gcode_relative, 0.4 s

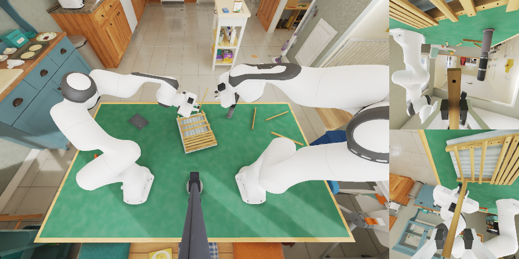R 479 -134 1087, 17 68 -71, -97 -1 -24, 27. L 481 -23 956, -26 -94 -23, 96 -25 -10, 14. Head 0 60. Camera -93 0 1656, 50 0 -87, 0 -100 0

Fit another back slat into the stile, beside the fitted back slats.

T1 G91 G1 X-1.9 Y24.5 Z-11.2 A9.2 B15.4 C-13.5 S26.8
T2 G91 G1 X-18.2 Y11.3 Z4.6 A-11.7 B20.7 C-1.2 S0.0
